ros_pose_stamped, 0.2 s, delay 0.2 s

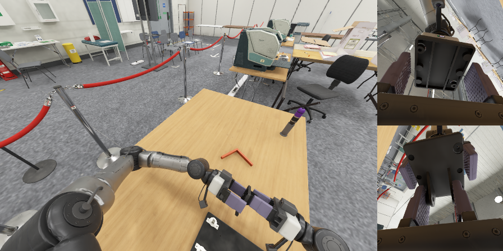R 462 48 990, -29 96 3, -74 -24 63, 37. L 435 78 974, 28 -96 -4, 74 24 -63, 82. Base. Head 54 43. Camera 209 67 1441, 43 59 -68, 81 -59 0
right_pose: {position: {x: 0.4616, y: 0.0482, z: 0.9904}, orientation: {x: -0.386, y: 0.580, z: 0.685, w: 0.211}}
right_gripper: {position: 0.0366}
left_pose: {position: {x: 0.4347, y: 0.0777, z: 0.9744}, orientation: {x: 0.216, y: 0.689, z: -0.576, w: 0.384}}
left_gripper: {position: 0.0821}
base: {forward: 0.0000, left: 0.0000, turn_left: 0.000}
head: {pan: 0.941, tilt: 0.751}

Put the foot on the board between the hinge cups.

right_pose: {position: {x: 0.4616, y: 0.0482, z: 0.9910}, orientation: {x: -0.386, y: 0.580, z: 0.686, w: 0.211}}
right_gripper: {position: 0.0009}
left_pose: {position: {x: 0.4287, y: 0.1041, z: 0.9758}, orientation: {x: 0.215, y: 0.689, z: -0.575, w: 0.384}}
left_gripper: {position: 0.0601}
head: {pan: 0.939, tilt: 0.752}
